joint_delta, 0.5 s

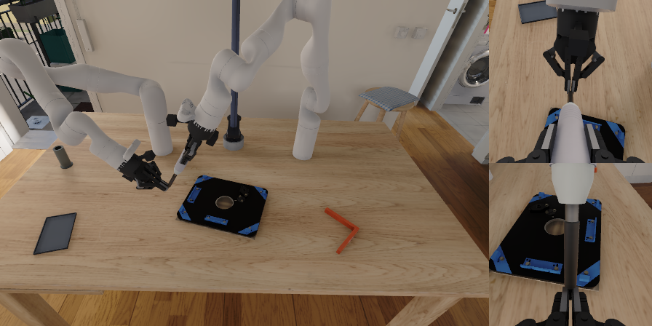R joints -66 66 -73 123 26 32 73, 410 -235 119, 7 74 -67, 100 -8 0, 3. L joints 38 29 -4 83 -25 55 62, 420 -134 264, -5 -46 -89, -100 2 5, 30. Camera 1072 28 783, -77 2 -64, 0 100 4

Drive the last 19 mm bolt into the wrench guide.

R500500500500500500500513 L500500500500499500501471
